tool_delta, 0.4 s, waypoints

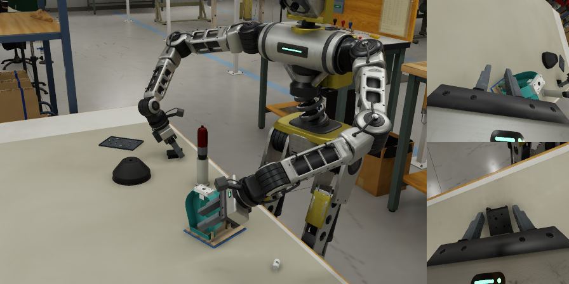R -125 706 1635, 46 87 16, 31 0 -95, 62. L -19 605 994, -72 64 26, -1 -39 92, 30. Base. Camera 724, 0 38 93, 100 -1 0

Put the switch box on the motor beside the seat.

R500500500500500500494 B500500500
